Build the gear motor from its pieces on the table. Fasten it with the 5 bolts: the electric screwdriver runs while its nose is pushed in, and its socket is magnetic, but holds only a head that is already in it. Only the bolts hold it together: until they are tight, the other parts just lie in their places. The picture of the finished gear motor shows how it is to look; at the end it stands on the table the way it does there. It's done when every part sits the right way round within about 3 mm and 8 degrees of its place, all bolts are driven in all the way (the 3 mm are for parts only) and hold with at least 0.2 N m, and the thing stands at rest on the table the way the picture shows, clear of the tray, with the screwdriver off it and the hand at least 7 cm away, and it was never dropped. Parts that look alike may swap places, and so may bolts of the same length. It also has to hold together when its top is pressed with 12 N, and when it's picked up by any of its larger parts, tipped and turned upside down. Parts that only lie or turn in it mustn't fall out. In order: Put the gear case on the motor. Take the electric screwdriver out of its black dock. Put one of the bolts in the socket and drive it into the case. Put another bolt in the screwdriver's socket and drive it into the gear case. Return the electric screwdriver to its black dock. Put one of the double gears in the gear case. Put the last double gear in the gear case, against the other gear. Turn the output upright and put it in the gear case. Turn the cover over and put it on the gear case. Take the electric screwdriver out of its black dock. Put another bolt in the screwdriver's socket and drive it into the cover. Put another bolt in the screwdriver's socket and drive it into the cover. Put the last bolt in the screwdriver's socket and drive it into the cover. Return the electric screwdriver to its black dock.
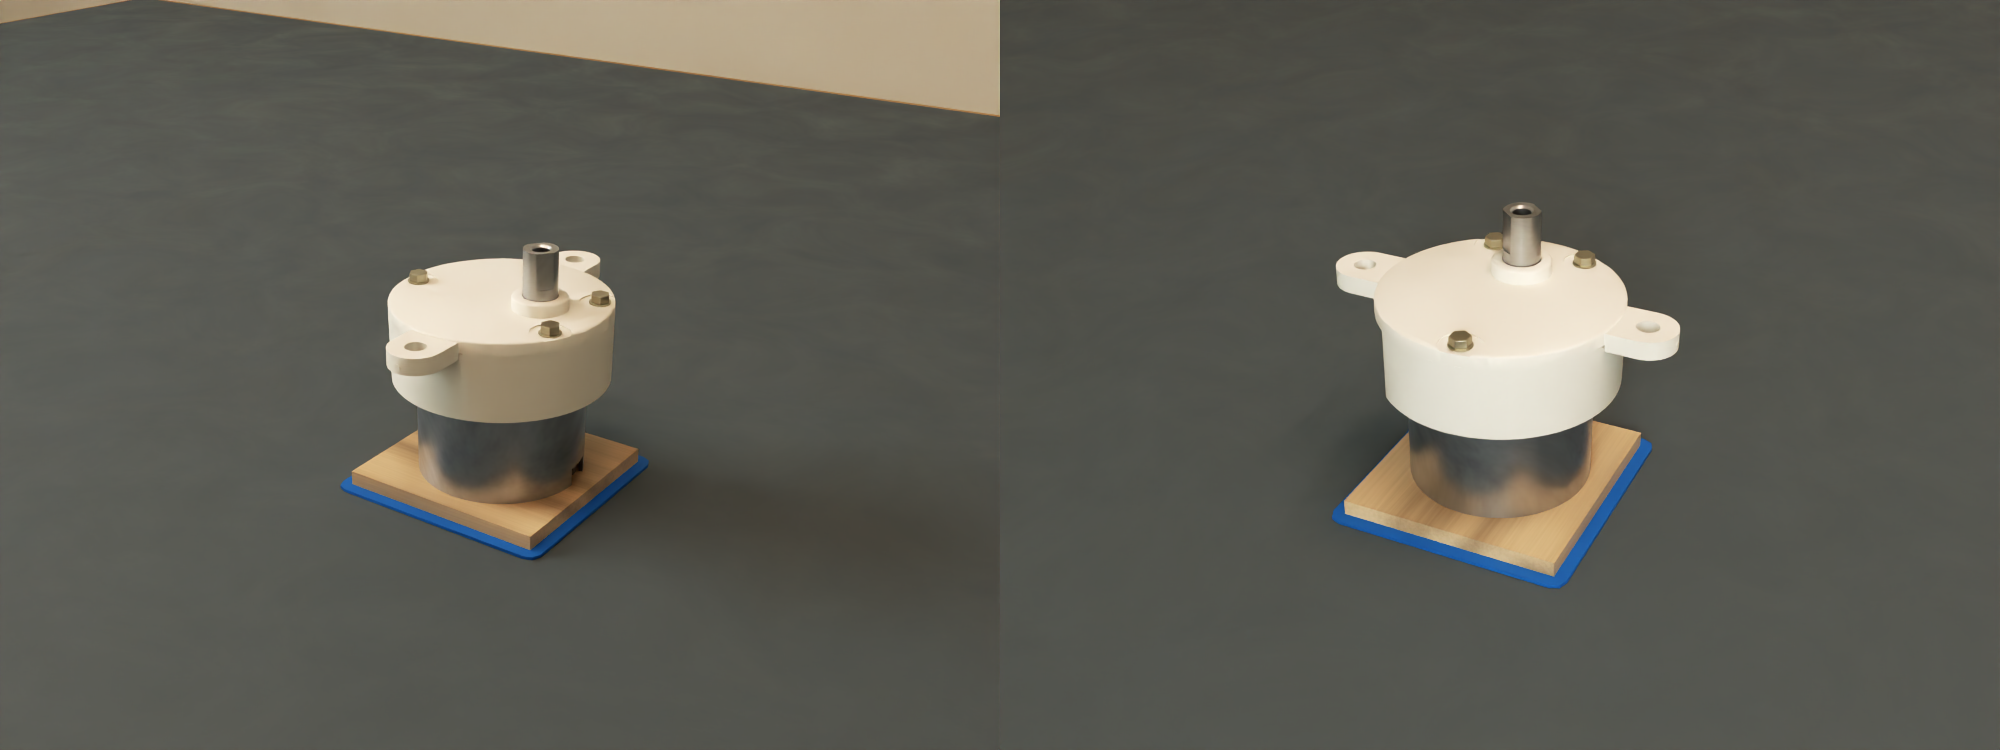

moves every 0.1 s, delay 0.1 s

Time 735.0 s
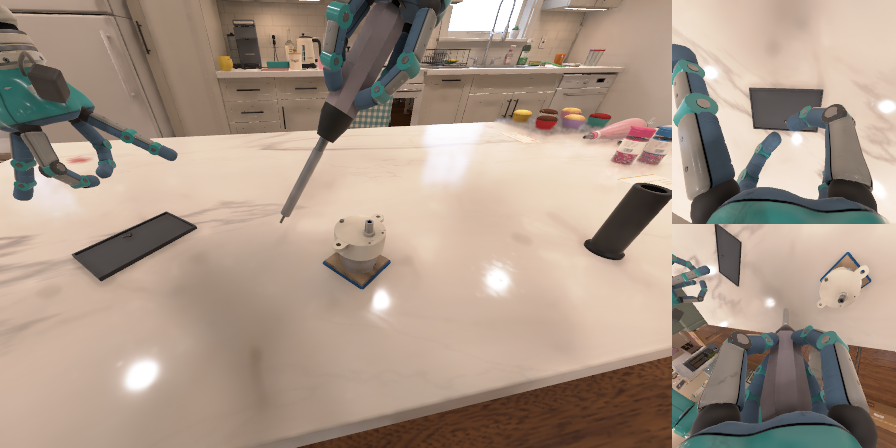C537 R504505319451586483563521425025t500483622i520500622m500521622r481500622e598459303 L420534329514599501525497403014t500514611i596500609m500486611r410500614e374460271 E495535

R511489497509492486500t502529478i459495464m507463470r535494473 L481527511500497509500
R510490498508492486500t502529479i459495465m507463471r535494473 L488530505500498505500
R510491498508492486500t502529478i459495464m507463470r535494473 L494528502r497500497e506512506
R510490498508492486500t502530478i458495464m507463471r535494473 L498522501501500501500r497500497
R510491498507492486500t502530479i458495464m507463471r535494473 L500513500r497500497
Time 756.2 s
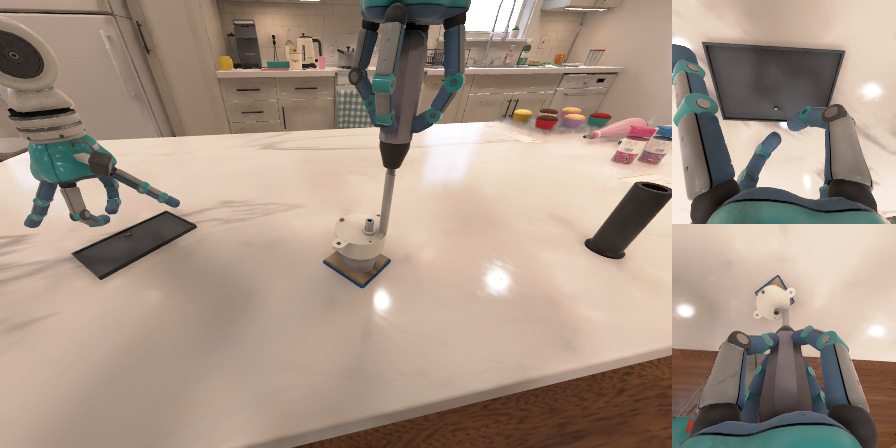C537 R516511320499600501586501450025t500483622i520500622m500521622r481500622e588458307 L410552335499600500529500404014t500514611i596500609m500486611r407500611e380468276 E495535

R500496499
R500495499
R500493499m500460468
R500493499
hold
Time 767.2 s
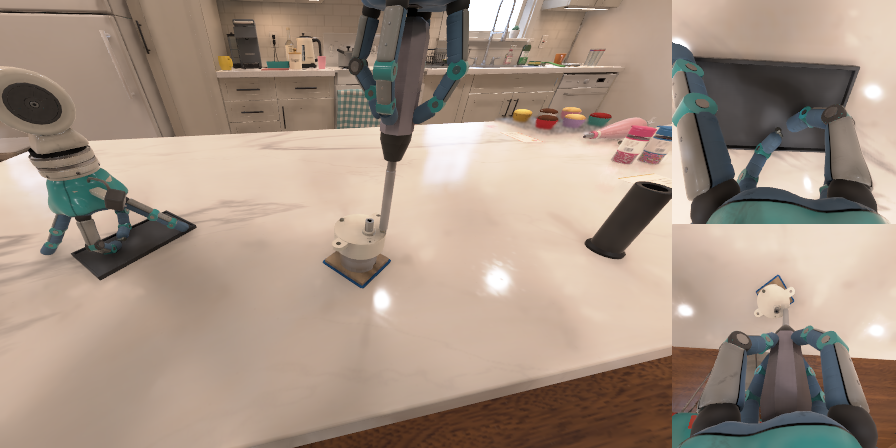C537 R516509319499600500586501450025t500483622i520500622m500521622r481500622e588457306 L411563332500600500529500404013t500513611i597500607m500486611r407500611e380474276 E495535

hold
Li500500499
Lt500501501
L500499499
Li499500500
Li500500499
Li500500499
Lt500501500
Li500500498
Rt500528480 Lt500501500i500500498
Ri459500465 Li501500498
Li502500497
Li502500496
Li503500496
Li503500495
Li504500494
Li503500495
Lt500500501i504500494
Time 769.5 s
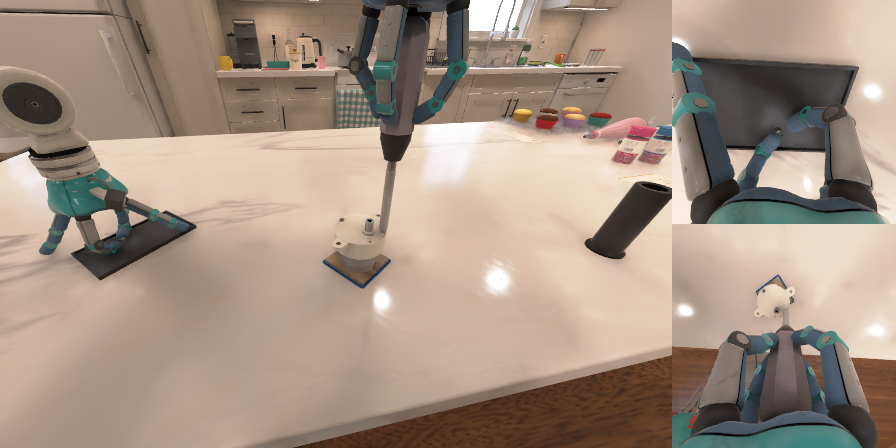C537 R516509319499600500586501450025t500483622i520500622m500521622r481500622e588457306 L411563332499600500529500404014t500514611i599500606m500486611r407500611e380474276 E495535

hold
hold
Lr497500497
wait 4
L499499500i498500501
L498498500
Li498500501
Li497500502
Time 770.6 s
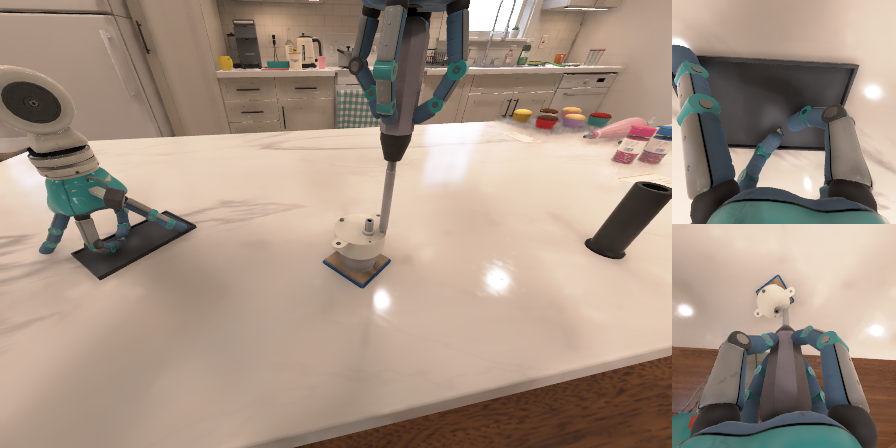C537 R516509319499600500586501450025t500483622i520500622m500521622r481500622e588457306 L411563332500600500529500404014t500514612i596500609m500486611r407500611e380474276 E495535

Lt500500499i497500502
Li497500502
L499499499i502500497
Li503500496
Li503500496
Li503500496
L500501499i503500496
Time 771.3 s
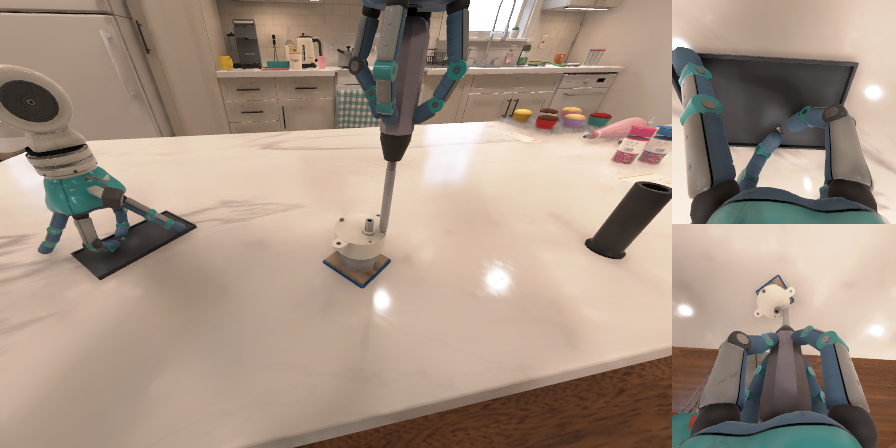C537 R516509319499600500586501450025t500483622i520500622m500521622r481500622e588457306 L411562332500600500529500404014t500514611i595500610m500486611r407500611e380474276 E495535

L500502499i502500496
L500502499i502500496
Li499500499
L501501499i500500498
Li500500497
Lt500500501i501500497
Li502500496
Li503500495
Li503500494
Li504500494m500499501
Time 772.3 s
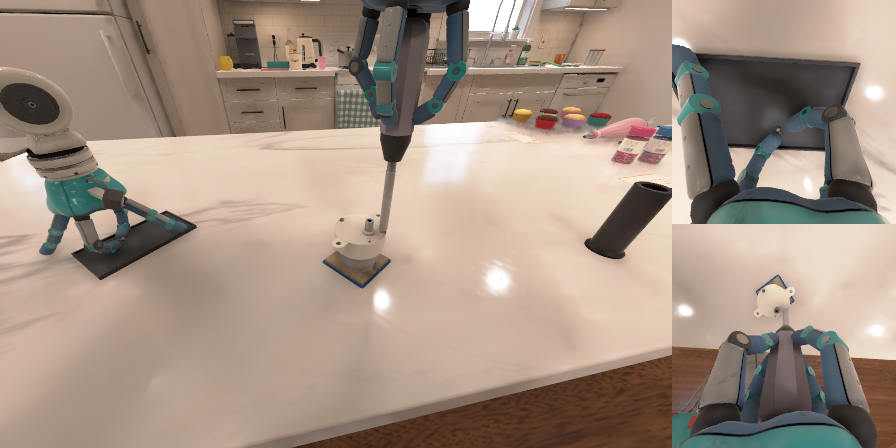C537 R516509319499600500586501450025t500483622i520500622m500521622r481500622e588457306 L411563332500600500529500404013t500513611i597500608m500487611r407500611e380474276 E495535

Li505500493
Li505500492
Li505500492
Li499500500
Lt500501501i497500503
Lt500501502
Li498500502m500499502
Li498500502
Lt500502502i498500502
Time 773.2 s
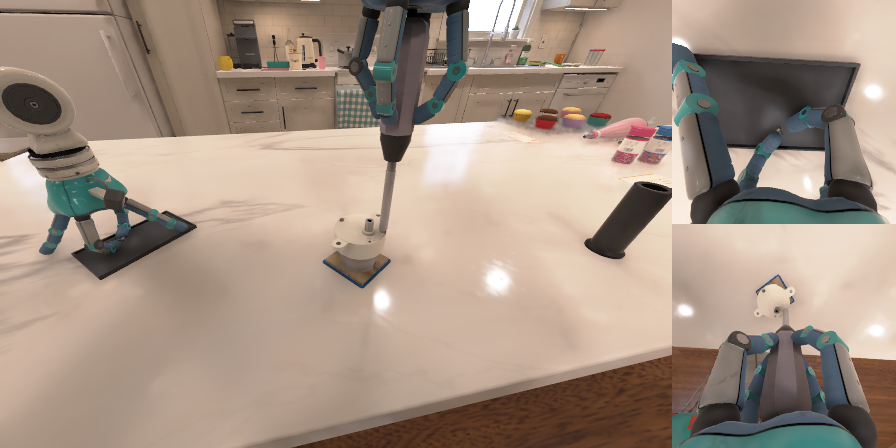C537 R516509319499600500586501450025t500483622i520500622m500521622r481500622e588457306 L411563332500600500529500404013t500513611i597500608m500487611r407500611e380474276 E495535

hold
Li498500501
Lt500502501
Li498500501
Li497500502m500498501
Li497500502
Li497500502
L499501499499499501500i501500498
Li501500498
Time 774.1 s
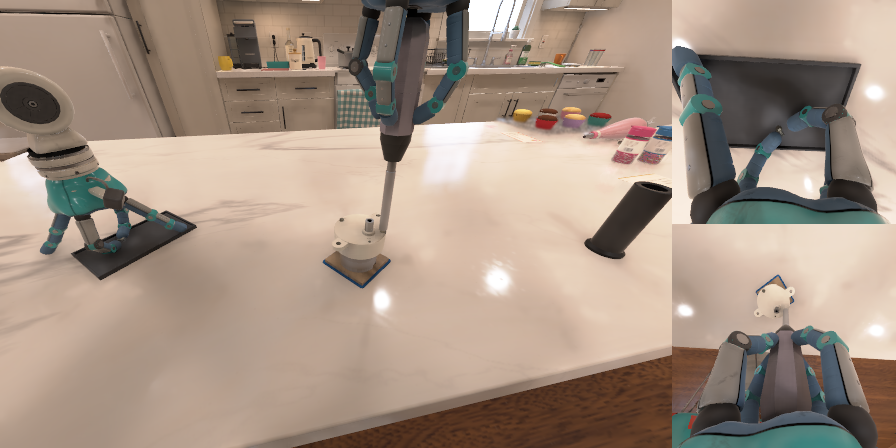C537 R516509319499600500586501450025t500483622i520500622m500521622r481500622e588457306 L411563332501600500530500405014t500514611i595500610m500486611r406500611e380474276 E495535

Li501500497
Li501500497
Li501500497
Li497500500
Li498500500
Li501500497
Li502500496
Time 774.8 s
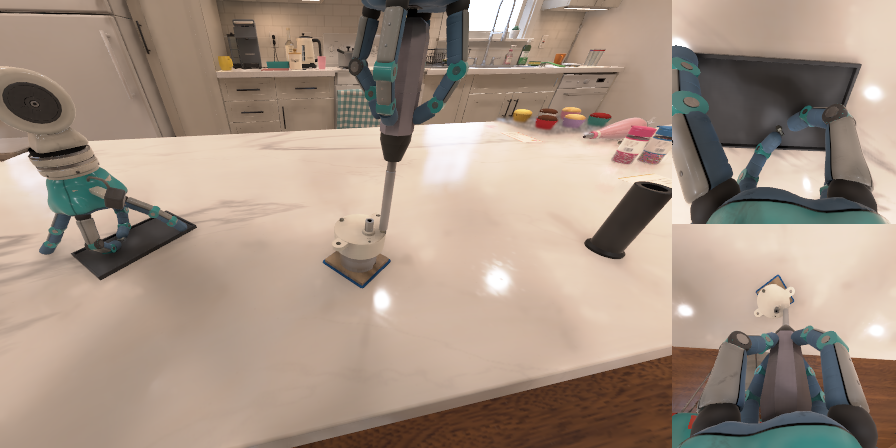C537 R516509319499600500586501450025t500483622i520500622m500521622r481500622e588457306 L411563332500600500530500405014t500514611i594500609m500486611r406500611e380474276 E495535

Lt500498500i504500497m500502500
L500501498t500495500i505500497m500505500
hold
Lt500495500i501500500m500505500
Lt500496500m500505500
Lt500496501
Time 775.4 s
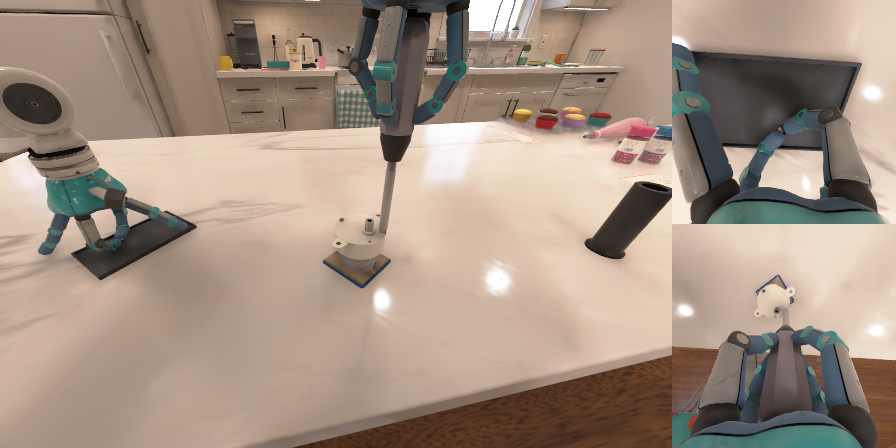C537 R516509319499600500586501450025t500483622i520500622m500521622r481500622e588457306 L411563332500600500530500405004t500509611i597500607m500491611r406500611e380474276 E495535

Lt500496501m500504501
Lt500500499m500502499r498500498
Lt500498498i496500504m500505496r500500499
Lt500498497i495500504r501500501
Lt500496498m500505497r501500501
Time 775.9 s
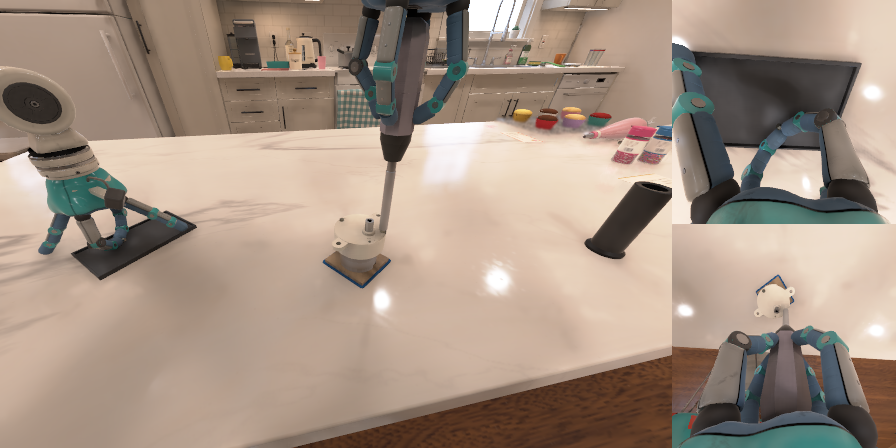C537 R516509319499600500586501450025t500483622i520500622m500521622r481500622e588457306 L411563332500600500530500405000t500506611i597500608m500495610r407500611e380474277 E495535

Rm500460466 Li495500504
Li495500504m500506496r501500501
Lt500495497m500507495r502500502
Lt500495496m500508494r503500502
Lt500494496i495500504m500509494r503500502
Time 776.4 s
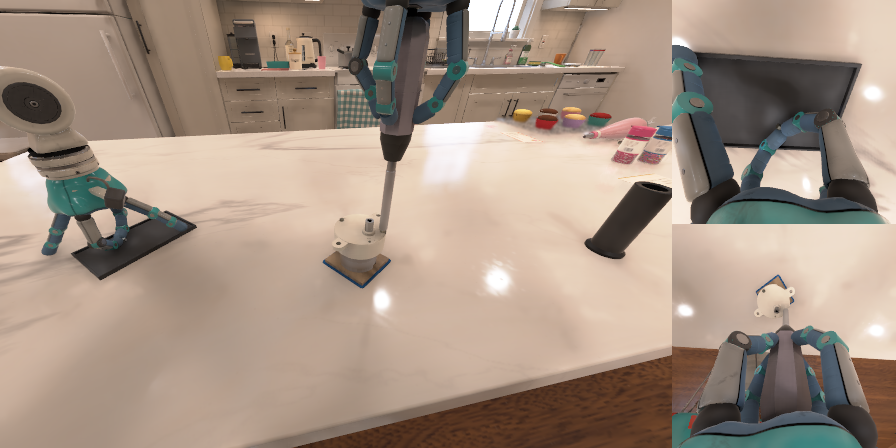C537 R516509319499600500586501450025t500483622i520500622m500521622r481500622e588457306 L411563332500600500530500405000t500506611i596500609m500495611r409500613e380474276 E495535

Lt500494495m500510493r504500502
Lt500493495r506500504
L500496498i495500504
L500489499r506500504
R500496499500500501500 L504480498500501501500i495500504m500510492r506500503
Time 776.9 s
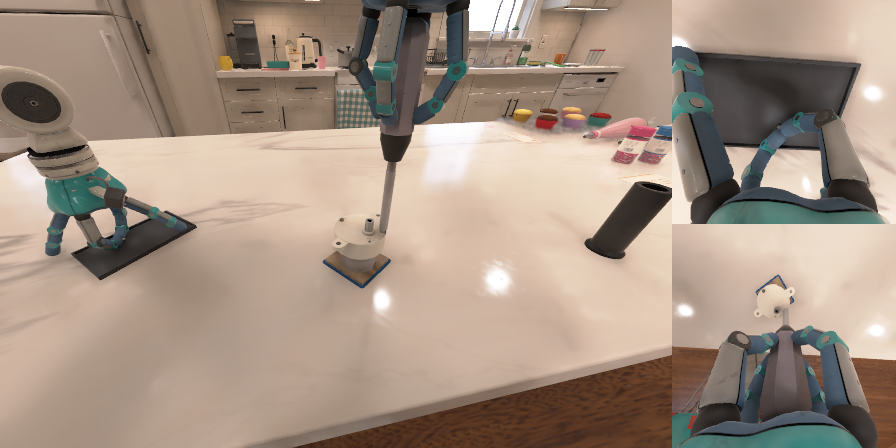C537 R516510319499600500586501450025t500483622i520500622m500521622r481500622e588457306 L411562332500600500530500405000t500505611i594500610m500495611r414500616e380474276 E495535

R500494500499500503500 L509472496500502501500i495500504r505500503
R501493500498500505500 L519472490500504500500i494500504r505500502
R501492501498500507500 L531477486500507500500i494500504r505500502
R500492501497500509500 L538481482500508500500i494500504
R500492502496500510500 L542481480500509500500i494500503r502500501
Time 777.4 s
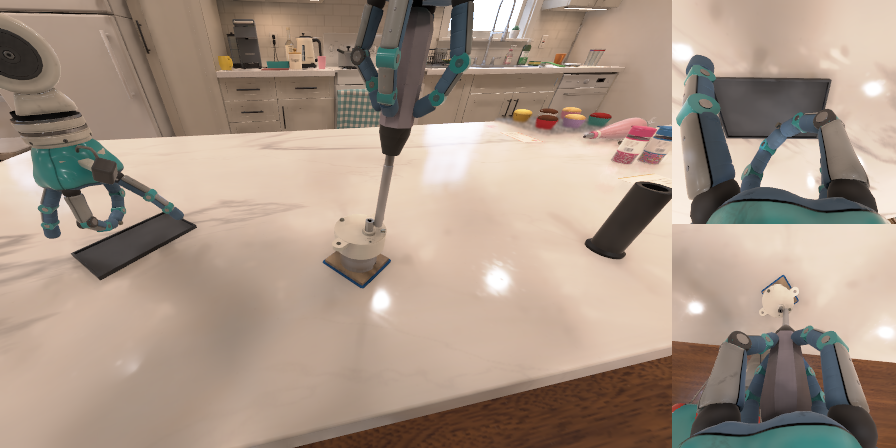C537 R516508320492600498586506450025t500483622i520500622m500521622r482500622e591458306 L419551328499600500524500403000t500505611i586500616m500495611r423500621e379467276 E495535

R499490502496500511500 L542481479500509500500i494500503e512487509
R499490502496500511500m500460467e514507496 L542482478500509500500i494500503
R500491502496500511500i460500466m500461468r540500465 L542482479500509500500i495500502
R501494501496500511500 L541484479499509500500i496500502e518493513
R500489502496500511500 L542480482500508500500
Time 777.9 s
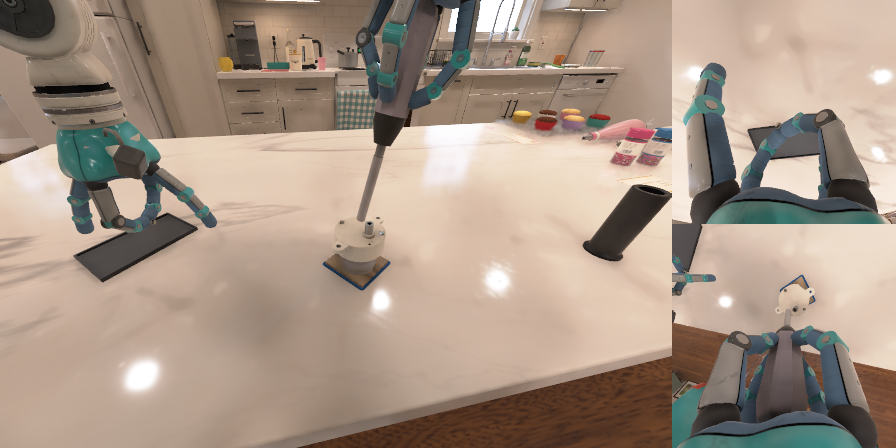C535 R513512319474596490584518449025t500483622i519500622m500521621r481500622e596469302 L439549315499600500508500400000t500505611i577500621m500495611r424500622e383469279 E495535

R500489501496500511500 L543482480500508500500
R500490502496500511500 L537486482500508496500
R500491503496500511500 L528490487501506490500
R500491502496500511500 L517495492501503486500
R500491501496500511500 L508498496501501483500
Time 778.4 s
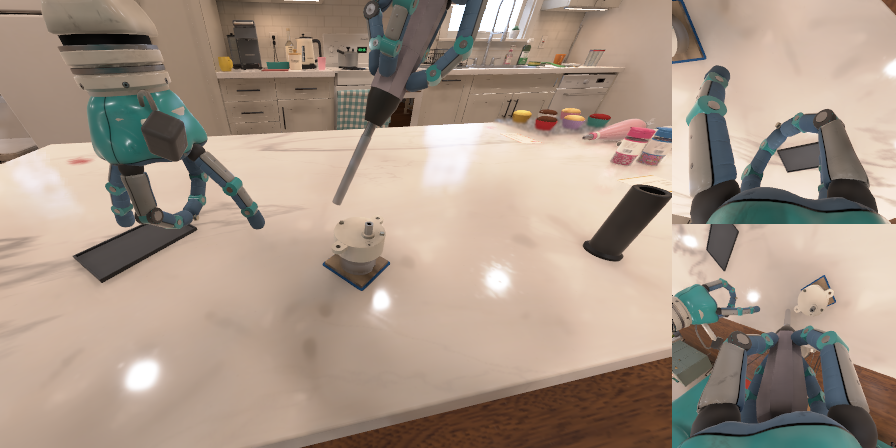C535 R513507321454587483579531447025t500483622i519500622m500521621r481500622e601473300 L460542307505600501494501400000t500505611i575500622m500495611r424500622e391466284 E495535

R500491502496500511500 L504499499502501482500
R500491502496500511500 L503499500502500482500
R500491502496500510500 L503499500501500482500
R500491502496500510500 L503500500501500482500
R499492502497500510500 L503500500502500482500e482513484
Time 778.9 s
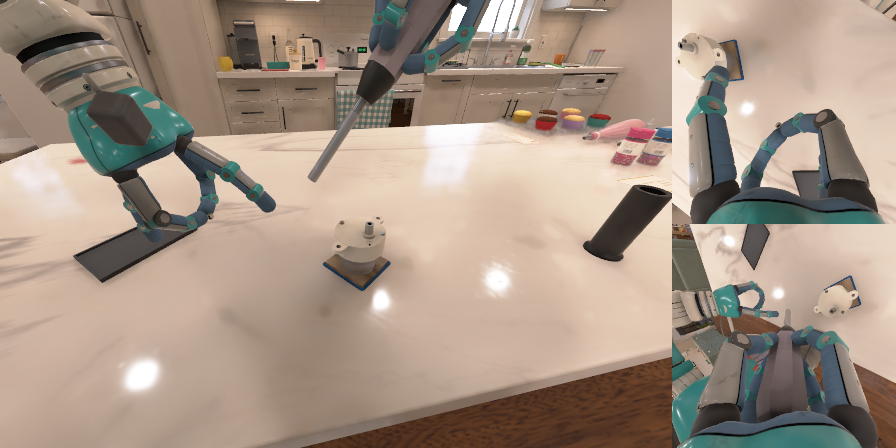C535 R512503322437574476571543444025t500483622i519500622m500521621r481500622e606480297 L464541306540592503494506400000t500505611i575500622m500495611r424500622e378474274 E495535

R499493501497500509500 L502499500502500483500
R500493501497500507500 L502499499501500486500
R500493501498500506500 L502499499501500489500
R500496500499500504500 L502499500501500493500
hold
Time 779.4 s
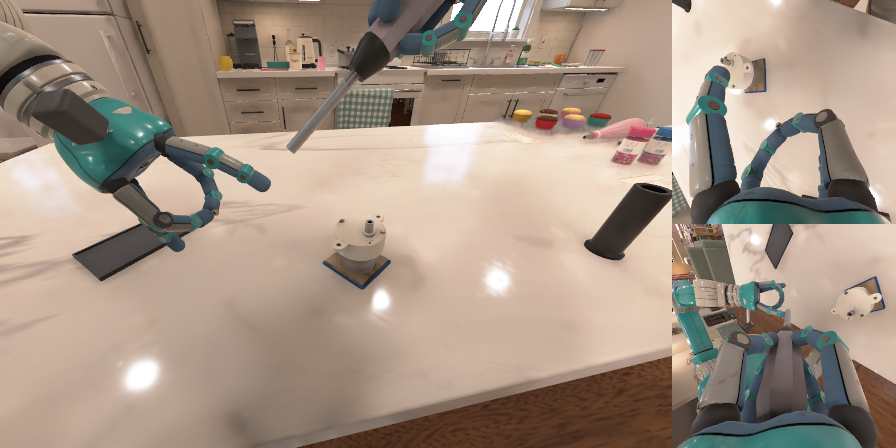C537 R514493326427563473564550441025t500483622i519500622m500521621r481500622e609477298 L468535309562578505495510401000t500505611i575500622m500495611r424500622e374473270 E495535

hold
hold
hold
hold
Ri460499466r540499465
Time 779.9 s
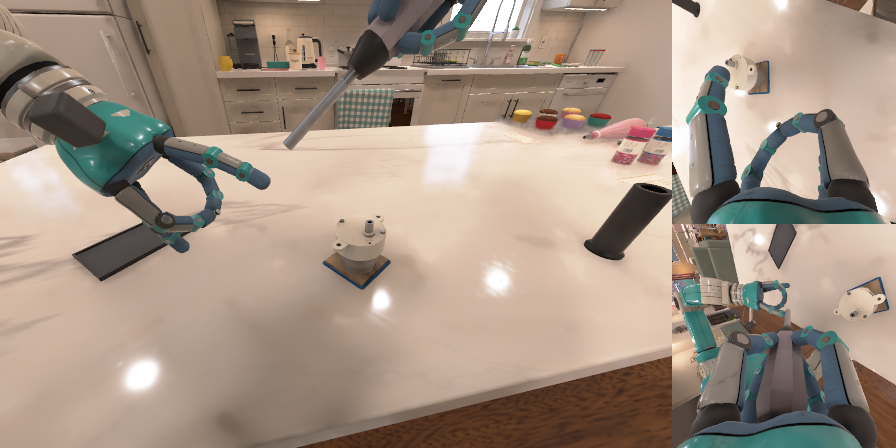C537 R514493326426562473564550441025t500483622i519500622m500521621r481500622e609477298 L468535309563578505496510401000t500505611i575500622m500495611r424500622e374474270 E495535

Ri460499466r540499465
Ri460499466r540499465
Ri460499466m500461469r540499465
Ri460499466r540499465
Ri460499466r540499465 Lm500510492
Ri460499466r540499465 Lt500497497i501500499m500507495r499500500
